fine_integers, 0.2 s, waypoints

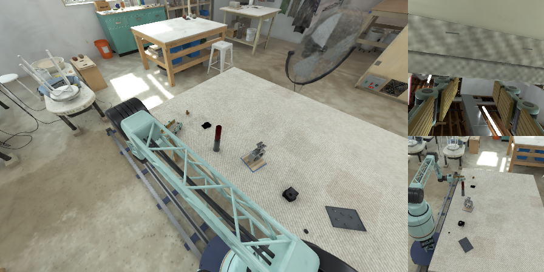R 774 599 33, 94 -35 -1, 35 94 -2, 62. Base. Head 12 50. Camera 55 226 820, 63 13 -77, 21 -98 0
77397,59877,3313,2676,15616,-2893,6152,0,0,0,2098,8743

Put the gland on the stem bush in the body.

77747,60156,4513,3164,16767,-4902,6650,18,19,1,2012,8784
